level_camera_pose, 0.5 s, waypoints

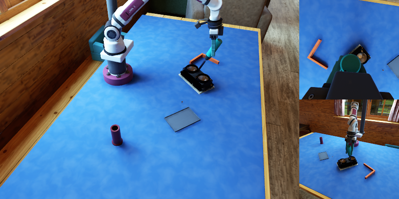R 335 629 984, 16 99 -5, -28 0 -96, 33. Camera 814, 0 71 71, 100 0 0
R584657496516599495472500404033

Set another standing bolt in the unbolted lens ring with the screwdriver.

R586658495512599496472500404000
